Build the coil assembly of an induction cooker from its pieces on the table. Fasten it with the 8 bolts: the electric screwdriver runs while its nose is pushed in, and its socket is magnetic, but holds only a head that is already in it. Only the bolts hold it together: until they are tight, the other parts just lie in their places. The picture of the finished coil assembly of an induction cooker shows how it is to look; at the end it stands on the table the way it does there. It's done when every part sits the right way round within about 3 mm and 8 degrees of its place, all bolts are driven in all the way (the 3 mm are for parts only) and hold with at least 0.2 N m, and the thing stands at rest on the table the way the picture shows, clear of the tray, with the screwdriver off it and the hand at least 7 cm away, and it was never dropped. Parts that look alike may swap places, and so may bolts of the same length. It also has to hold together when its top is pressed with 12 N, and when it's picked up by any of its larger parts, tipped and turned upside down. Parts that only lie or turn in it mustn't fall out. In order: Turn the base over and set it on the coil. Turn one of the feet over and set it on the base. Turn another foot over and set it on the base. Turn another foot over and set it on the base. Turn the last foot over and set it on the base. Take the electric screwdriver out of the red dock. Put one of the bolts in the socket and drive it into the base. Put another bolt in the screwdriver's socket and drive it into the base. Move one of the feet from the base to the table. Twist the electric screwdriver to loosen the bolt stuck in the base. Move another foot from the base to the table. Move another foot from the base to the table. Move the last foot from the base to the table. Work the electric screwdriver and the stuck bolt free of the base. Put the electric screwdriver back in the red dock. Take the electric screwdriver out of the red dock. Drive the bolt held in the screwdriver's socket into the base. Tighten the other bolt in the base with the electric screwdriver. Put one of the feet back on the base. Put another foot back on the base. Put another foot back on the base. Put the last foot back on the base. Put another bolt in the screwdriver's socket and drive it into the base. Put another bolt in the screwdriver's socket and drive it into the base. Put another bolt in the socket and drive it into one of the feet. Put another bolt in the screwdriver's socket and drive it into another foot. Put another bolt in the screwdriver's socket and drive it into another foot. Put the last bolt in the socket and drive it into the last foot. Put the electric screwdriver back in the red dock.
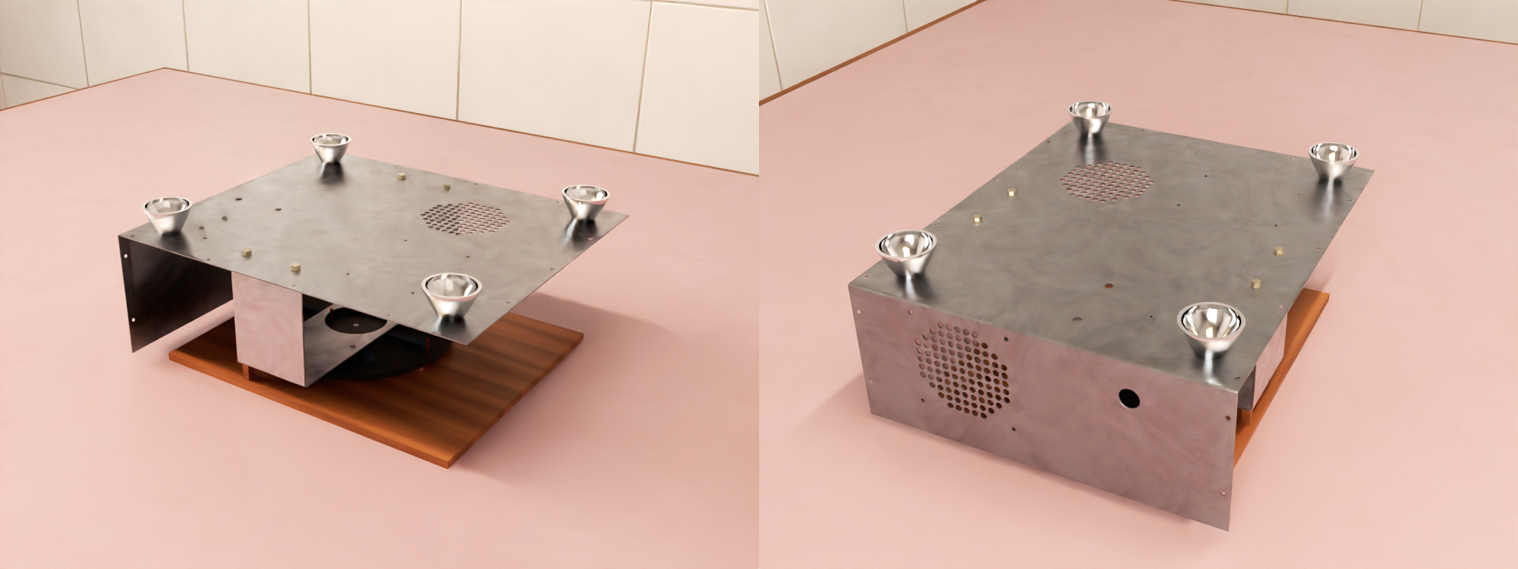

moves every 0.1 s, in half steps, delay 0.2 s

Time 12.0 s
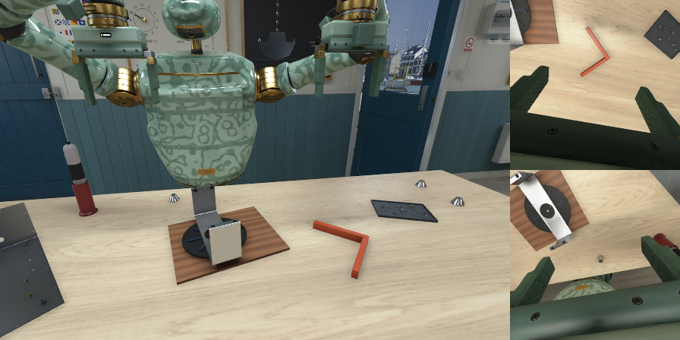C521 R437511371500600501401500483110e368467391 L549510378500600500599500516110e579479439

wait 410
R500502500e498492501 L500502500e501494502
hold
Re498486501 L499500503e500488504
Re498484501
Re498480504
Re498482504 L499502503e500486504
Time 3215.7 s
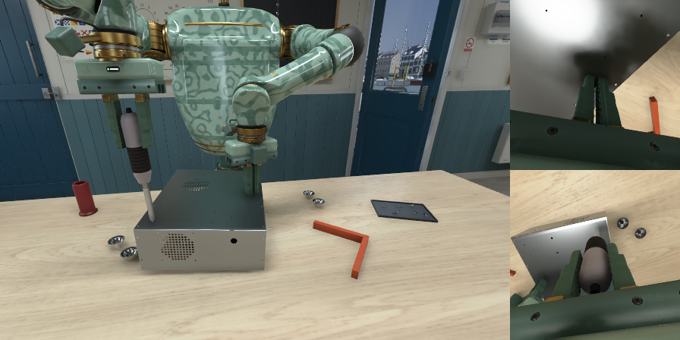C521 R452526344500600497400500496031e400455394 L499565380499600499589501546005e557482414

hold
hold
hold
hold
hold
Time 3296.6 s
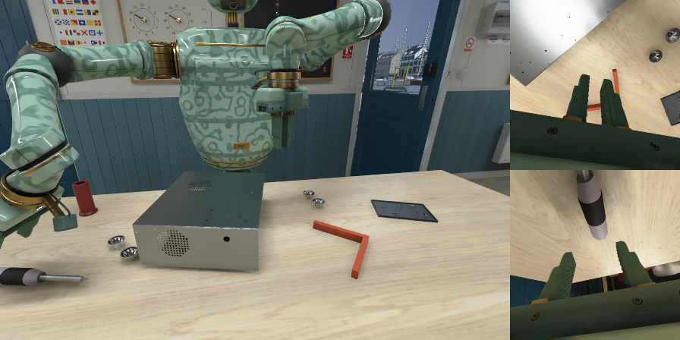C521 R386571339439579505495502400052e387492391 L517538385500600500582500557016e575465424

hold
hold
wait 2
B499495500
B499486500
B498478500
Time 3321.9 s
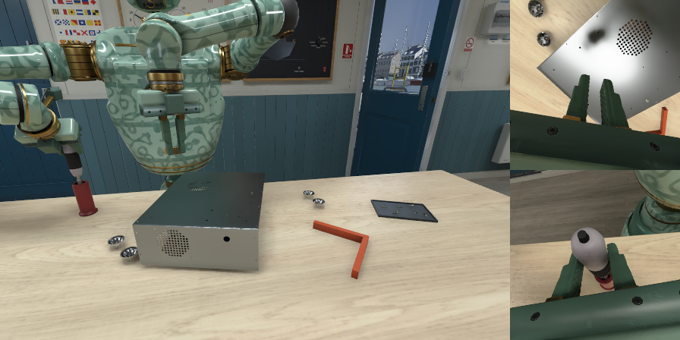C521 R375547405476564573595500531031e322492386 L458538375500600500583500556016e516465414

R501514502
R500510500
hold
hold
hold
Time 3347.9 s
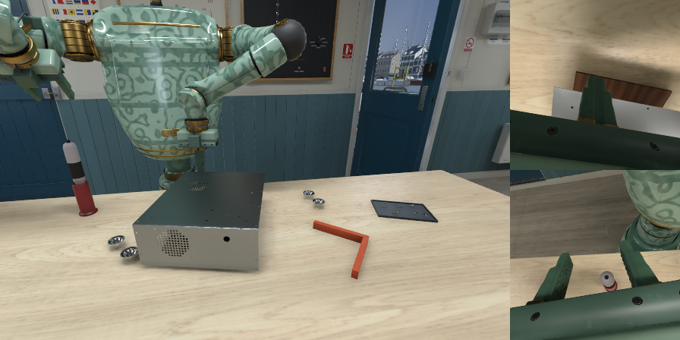C521 R375509405476565572595500531060e320468390 L459567422500600500600500493000e523478419

hold
L500500500
hold
hold
L500498500
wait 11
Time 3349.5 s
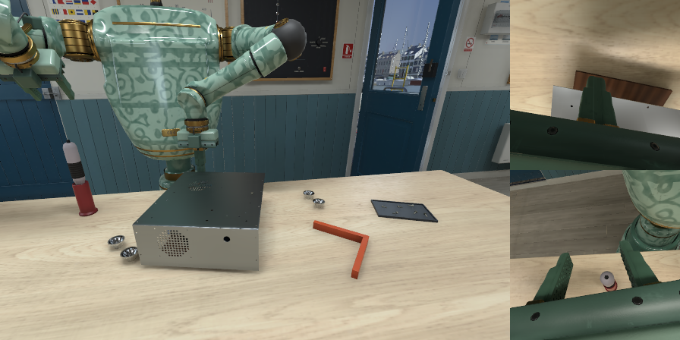C521 R375509405476565572595500531060e320468390 L459567421500600500600500493000e523477419

hold
hold
hold
hold
hold
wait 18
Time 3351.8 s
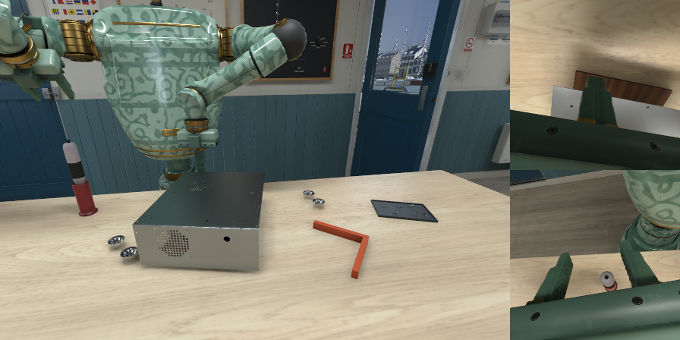C521 R375509405476565572595500531060e320468390 L459567421500600500600500493000e523477419

hold
hold
hold
hold
hold
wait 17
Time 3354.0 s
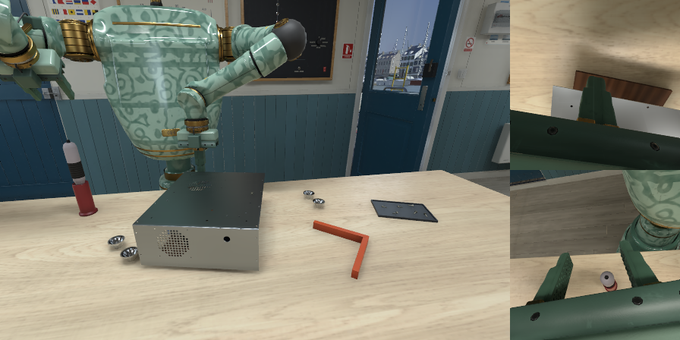C521 R375509405476565572595500531060e320468390 L459567421500600500600500493000e523477419

hold
hold
hold
hold
L499500498
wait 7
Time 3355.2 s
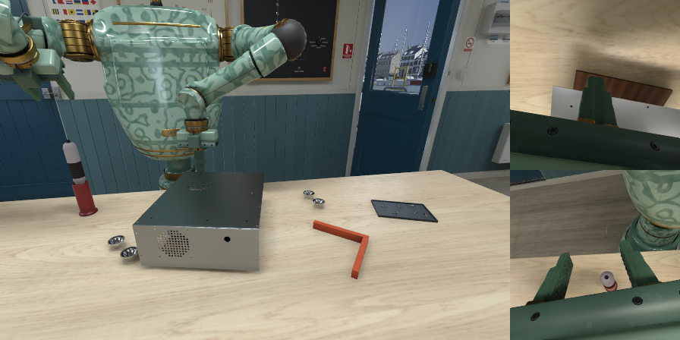C521 R375509406476565572595500531060e320468390 L459567421500600500600500493000e522477419

hold
hold
hold
hold
hold
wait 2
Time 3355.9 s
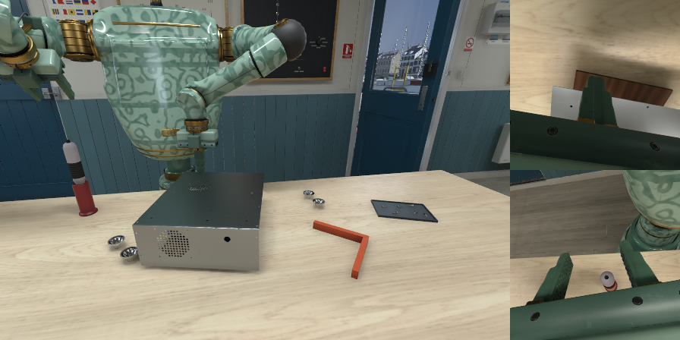C521 R375509406476565572595500531060e320468390 L459567421500600500600500493000e522478419

hold
hold
hold
hold
hold
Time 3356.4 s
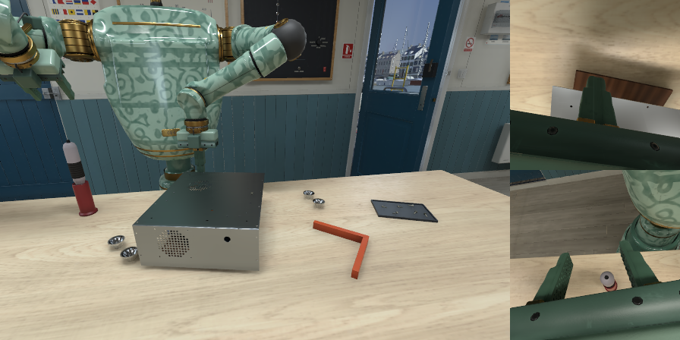C521 R375509406476565572595500531060e320468390 L459567421500600500600500493000e522478419

hold
hold
hold
hold
hold
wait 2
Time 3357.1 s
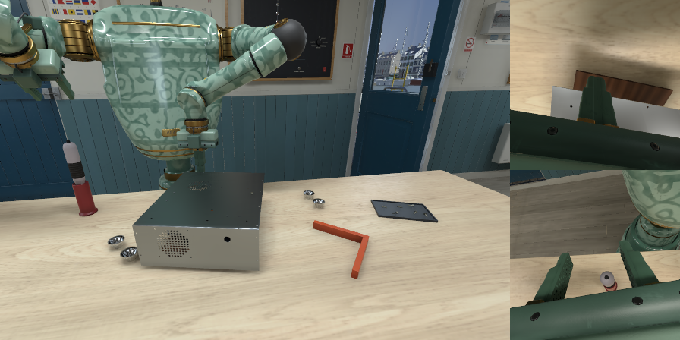C521 R375509406476565572595500531060e320468390 L459567421500600500600500493000e522478419

hold
hold
hold
hold
hold
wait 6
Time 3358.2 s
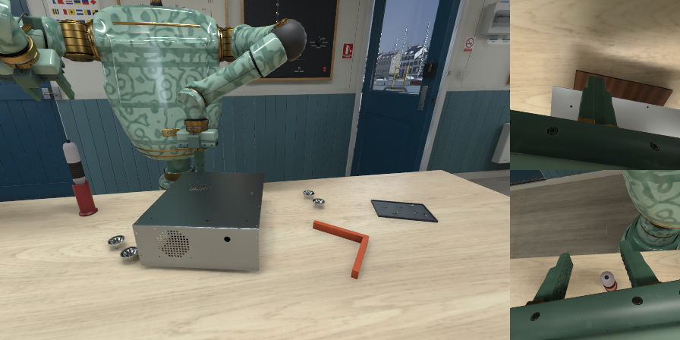C521 R375509405476565572595500531060e320468390 L459567421500600500600500493000e522478419

hold
hold
hold
hold
hold
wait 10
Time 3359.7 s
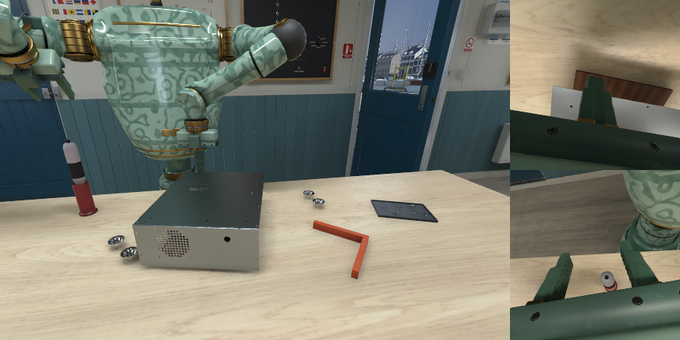C521 R375509405476565572595500531060e320468390 L459567421500600500600500493000e522478419

hold
hold
hold
hold
hold
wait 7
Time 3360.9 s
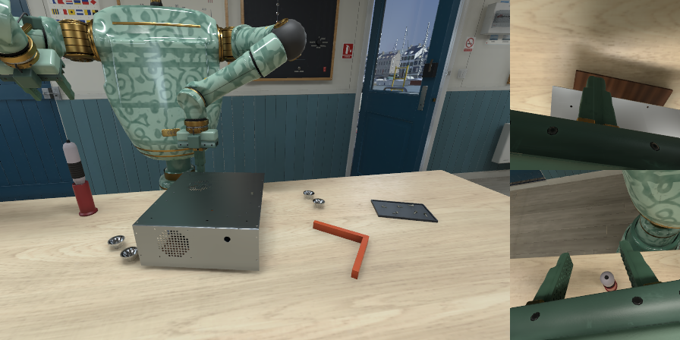C521 R375509406476565572595500531060e320468390 L459567421500600500600500493000e522478419

hold
hold
hold
hold
hold
hold
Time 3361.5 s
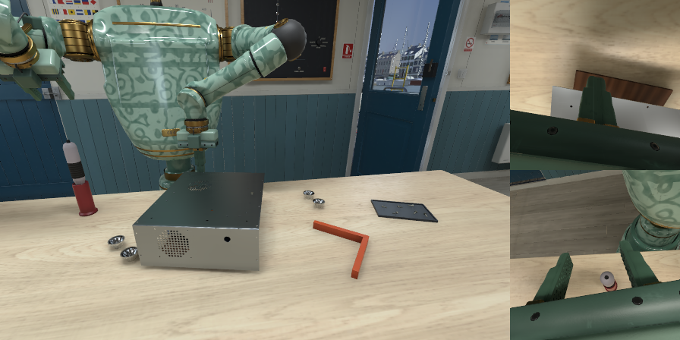C521 R375509405476565572595500531060e320468390 L459567421500600500600500493000e522478419

hold
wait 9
Le495492496
hold
hold
hold
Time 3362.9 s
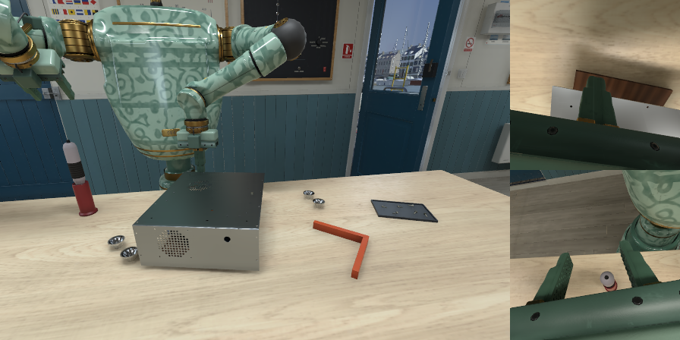C521 R375509405476565572595500531060e320469390 L459567421500600500600500493000e522477418

hold
hold
hold
hold
hold
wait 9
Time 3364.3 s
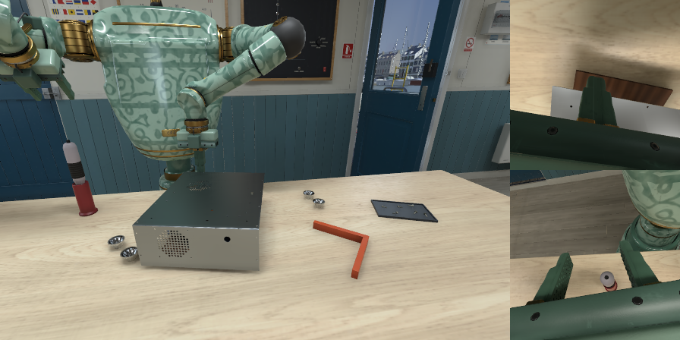C521 R375509405476565572595500531060e320469390 L459567421500600500600500493000e522477418

hold
hold
hold
hold
hold
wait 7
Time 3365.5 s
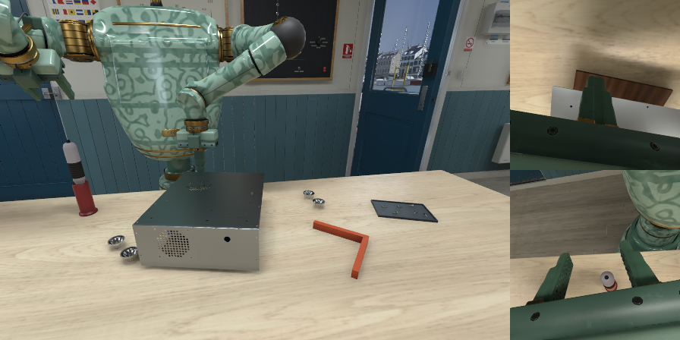C521 R375509405476565572595500531060e320469390 L459567421500600500600500493000e522477418

hold
hold
hold
hold
hold
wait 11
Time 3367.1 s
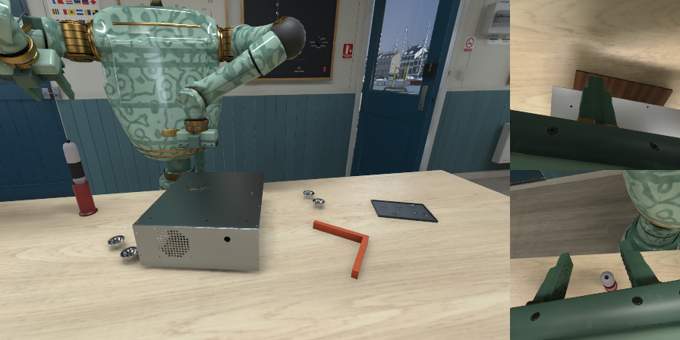C521 R375509405476565572595500531060e320469390 L459567421500600500600500493000e522477418

hold
hold
hold
hold
hold
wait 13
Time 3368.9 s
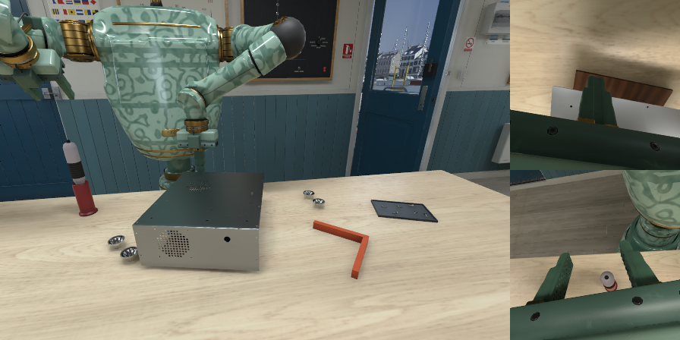C521 R375509405476565572595500531060e320469390 L459567421500600500600500493000e522477418

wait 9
L500500500
hold
hold
L500498500
hold
hold
hold
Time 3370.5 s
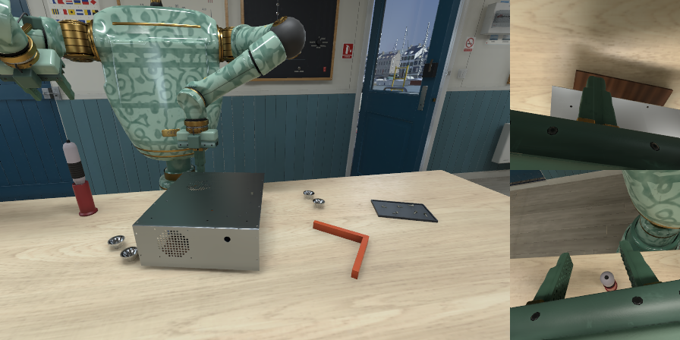C521 R375509406476565572595500531060e320469390 L459567421500600500600500493000e522476418

L500500500
hold
hold
hold
hold
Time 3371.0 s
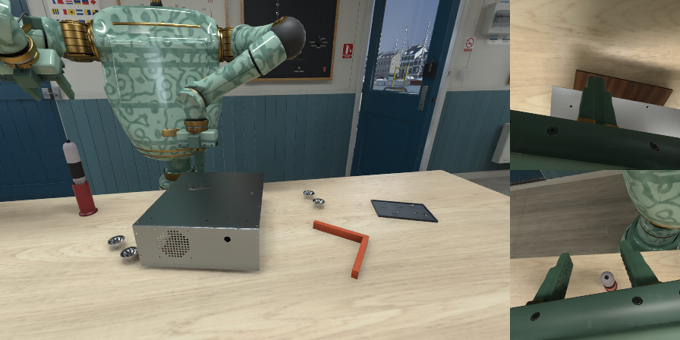C521 R375509406476565572595500531060e320469390 L459567421500600500600500493000e522476418

hold
hold
hold
hold
hold
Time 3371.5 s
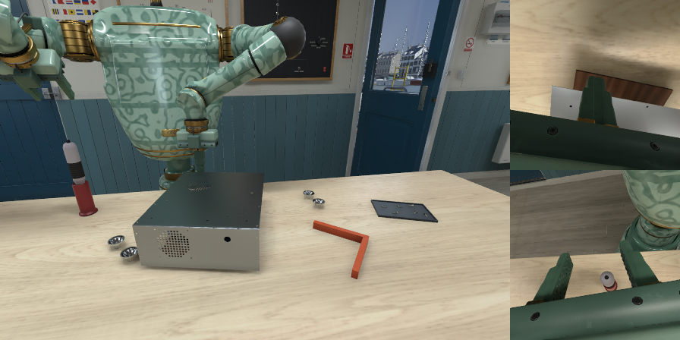C521 R375509405476565572595500531060e320469390 L459567421500600500600500493000e522476418

hold
hold
hold
hold
hold
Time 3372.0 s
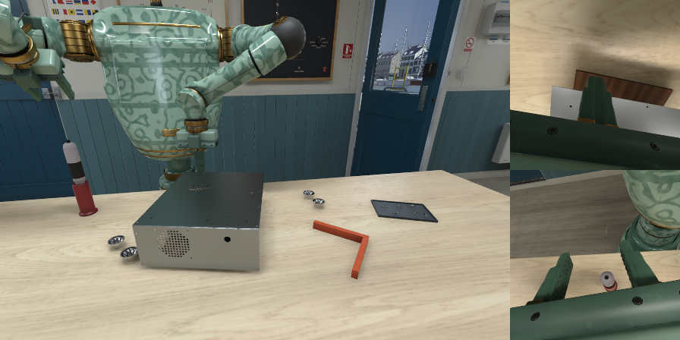C521 R375509405476565572595500531060e320469390 L459567421500600500600500493000e522476418

hold
hold
hold
hold
hold
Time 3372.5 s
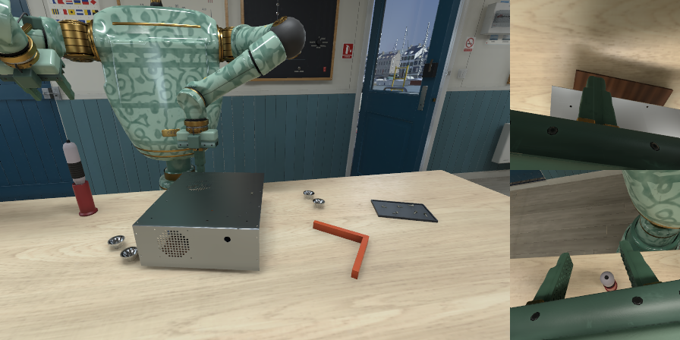C521 R375509406476565572595500531060e320469390 L459567421500600500600500493000e522476418

hold
hold
hold
hold
hold
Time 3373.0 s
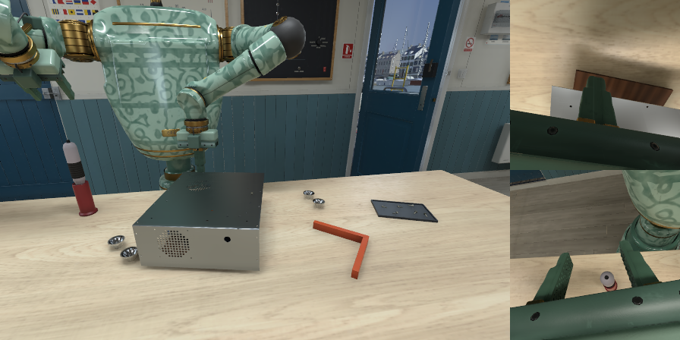C521 R375509406476565572595500531060e320469390 L459567421500600500600500493000e522476418

hold
hold
hold
hold
hold
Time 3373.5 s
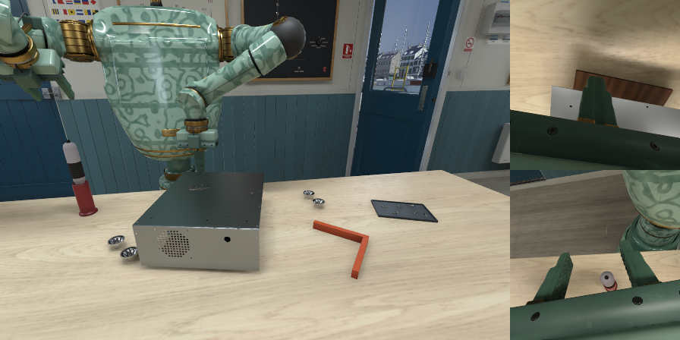C521 R375509406476565572595500531060e320469390 L459567421500600500600500493000e522476418

hold
hold
hold
hold
hold
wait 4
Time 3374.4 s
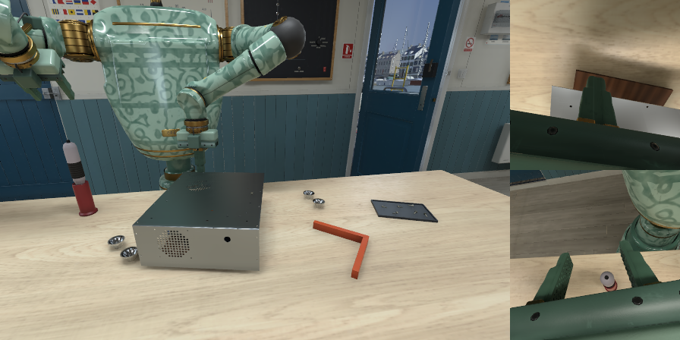C521 R375509406476565572595500531060e320469390 L459567421500600500600500493000e522476418

hold
hold
hold
hold
hold
